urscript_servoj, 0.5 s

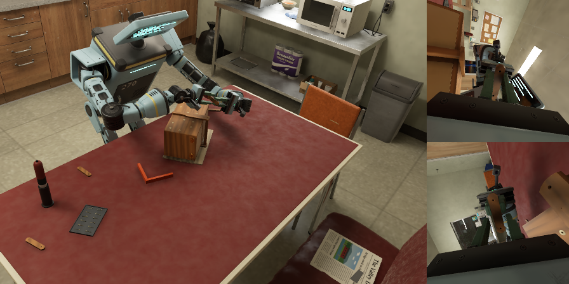R joints 108 22 -78 101 78 -30 -87, 530 132 253, 23 91 -34, -8 -33 -94, 35. L joints 74 24 -25 68 145 -88 13, 559 142 246, -23 -91 34, 8 33 94, 18. Torso joints 365. Base. Camera 1563 -1131 1174, -50 64 -59, 75 66 8
servoj([1.8916, 0.3753, -1.3540, 1.7561, 1.3663, -0.5216, -1.5259]) # right
rq_move(174) # right
servoj([1.2911, 0.4214, -0.4317, 1.1792, 2.5306, -1.5385, 0.2225]) # left
rq_move(214) # left
set_torso([0.365])
set_base([0.000, 0.000, 0.0000])

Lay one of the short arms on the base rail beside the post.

servoj([1.8911, 0.3777, -1.3539, 1.7593, 1.3648, -0.5218, -1.5243]) # right
rq_move(255) # right
servoj([1.2908, 0.4211, -0.4307, 1.1797, 2.5317, -1.5381, 0.2237]) # left
rq_move(174) # left
